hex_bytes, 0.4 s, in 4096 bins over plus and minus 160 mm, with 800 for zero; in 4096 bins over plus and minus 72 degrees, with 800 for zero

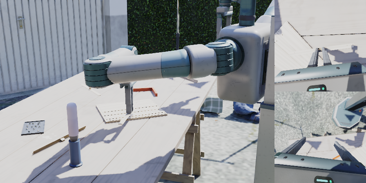R 496 289 2030, 0 100 0, -57 0 -82, 128. L -44 545 1506, 1 100 -1, -24 -1 -97, 17. Base. Camera 618, 0 29 96, 100 2 0

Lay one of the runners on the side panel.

8017FB8028008008000007273D48237FB80140DFFB800800800
